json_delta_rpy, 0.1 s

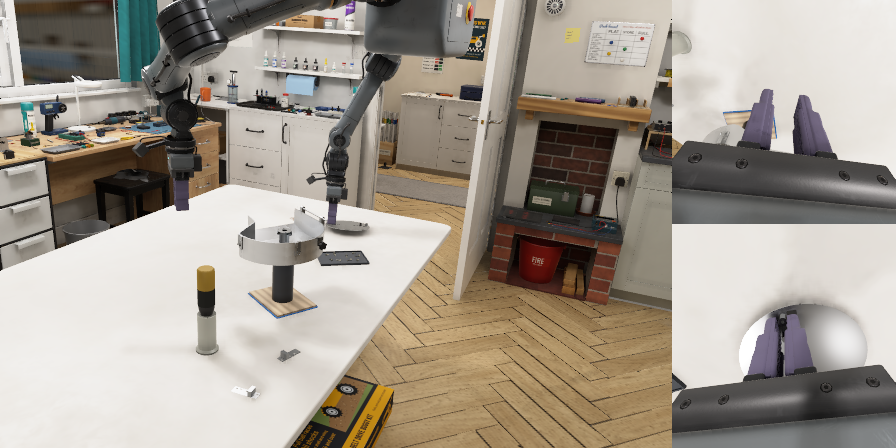R 357 -406 30, -2 13 -99, 34 -93 -13, 9. L 451 277 252, 1 1 -100, 70 -71 0, 24. Base. Camera -350 1265 652, 36 -87 -33, -91 -40 6

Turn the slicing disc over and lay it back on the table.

{"right": {"position": {"x": -2.1, "y": -0.4, "z": 3.5}, "rotation": {"roll": -0.4, "pitch": -2.7, "yaw": -0.4}, "grip": 0.00}}
